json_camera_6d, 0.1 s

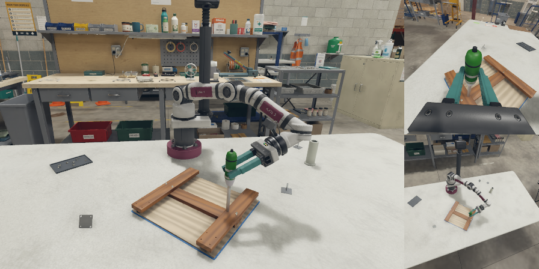R 77 104 686, -88 46 -11, -30 -35 89, 31. Camera 1278, 2 -93 -36
{"arm": {"position": [0.077, 0.104, 0.686], "rotation": [-0.369, -0.813, -0.450, -0.300, -0.354, 0.886], "gripper": 0.031}}

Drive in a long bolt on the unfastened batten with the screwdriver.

{"arm": {"position": [0.077, 0.100, 0.685], "rotation": [-0.372, -0.812, -0.450, -0.299, -0.354, 0.886], "gripper": 0.000}}
